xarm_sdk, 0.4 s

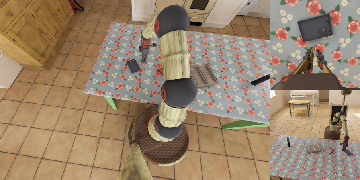R 633 -110 833, 1 1 -100, 100 -9 1, 11. Base. Camera 35 171 1623, 38 -13 -92, -31 -95 0
arm.set_servo_cartesian([632.9, -110.2, 832.8, 179.6, -0.8, 85.0])
arm.set_gripper_position(71)
base.move(0.0, 0.0, 0.0)

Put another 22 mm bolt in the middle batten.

arm.set_servo_cartesian([678.3, -43.0, 823.0, 179.5, 0.0, 91.8])
arm.set_gripper_position(75)
base.move(0.1, 0.2, 0.0)
